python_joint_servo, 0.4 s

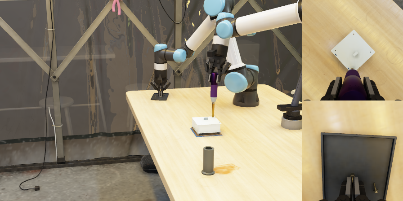R joints -43 19 120 139 90 62, 514 -658 29, 0 -1 -100, 97 -26 0, 2. L joints 50 12 92 104 107 95, 378 -54 249, 22 20 -95, 71 -70 1, 32. Camera 979 1712 656, -16 -95 -27, -99 17 -1
right.servo_j([-0.744, 0.331, 2.097, 2.427, 1.572, 1.086])
right.gripper.move(0.002)
left.servo_j([0.869, 0.213, 1.612, 1.814, 1.872, 1.663])
left.gripper.move(0.032)

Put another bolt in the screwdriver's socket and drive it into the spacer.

right.servo_j([-0.729, 0.266, 2.078, 2.327, 1.570, 1.075])
right.gripper.move(0.000)
left.servo_j([0.869, 0.216, 1.621, 1.823, 1.871, 1.663])
left.gripper.move(0.022)
